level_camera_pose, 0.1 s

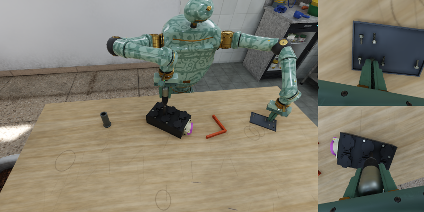R 35 559 614, 0 100 -3, -100 0 5, 34. L 702 782 646, 0 100 0, -82 0 57, 3. Base. Camera 797, 0 72 69, 100 -1 0
R509640404500600497400500505034 L676696411500600500418500557003 B500500500

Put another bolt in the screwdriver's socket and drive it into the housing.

R509641403500600497400500505024 L676697411500600500418500557004
